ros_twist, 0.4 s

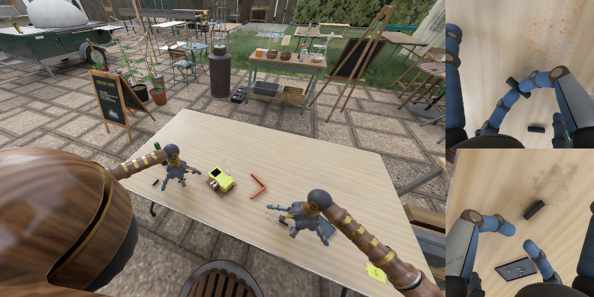R 487 -209 811, 0 0 -100, 97 -24 0, 26, tips 0 -23 163, 146 0 157, 0 22 163, -145 0 159. L 494 480 790, 0 0 -100, -62 -78 0, 7, tips 0 12 162, 125 0 173, 0 -14 163, -122 0 175. Base. Head 23 46. Camera 109 32 1639, 64 27 -72, 38 -92 0

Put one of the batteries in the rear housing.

right_twist: {linear: {x: 0.000, y: 0.000, z: 0.000}, angular: {x: 0.00, y: 0.00, z: 0.00}}
right_gripper: {position: 0.026}
right_thumb: {thumb_x: 0.000, thumb_y: 0.000, thumb_z: 0.000}
right_index: {index_x: 0.000, index_y: 0.000, index_z: 0.000}
right_middle: {middle_x: 0.000, middle_y: 0.000, middle_z: 0.000}
right_ring: {ring_x: 0.000, ring_y: 0.000, ring_z: 0.000}
left_twist: {linear: {x: 0.002, y: -0.001, z: 0.009}, angular: {x: 0.00, y: 0.00, z: 0.00}}
left_gripper: {position: 0.000}
left_thumb: {thumb_x: 0.000, thumb_y: 0.000, thumb_z: 0.000}
left_index: {index_x: -0.009, index_y: 0.000, index_z: 0.004}
left_middle: {middle_x: 0.000, middle_y: 0.000, middle_z: 0.000}
left_ring: {ring_x: 0.006, ring_y: 0.000, ring_z: 0.003}
cmd_vel: {linear: {x: 0.000, y: 0.000}, angular: {z: 0.000}}
head: {pan: 0.00, tilt: 0.00}
